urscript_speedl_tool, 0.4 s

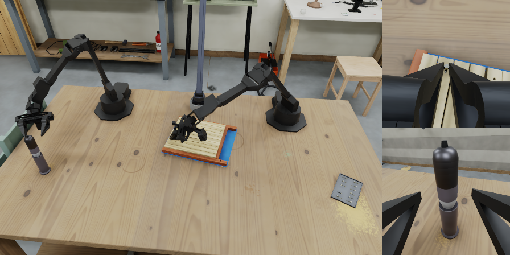R -665 839 895, 24 26 -94, -97 0 -25, 60. L -92 950 996, -61 78 10, 13 -3 99, 6. Camera 1005, 0 66 75, 100 0 0

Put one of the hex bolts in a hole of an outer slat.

speedl(in_tool([0.000, 0.000, 0.000, 0.00, 0.00, 0.00]), a=5) # right
rq_move(24) # right
speedl(in_tool([0.003, 0.000, 0.015, 0.00, 0.00, 0.00]), a=5) # left
rq_move(248) # left
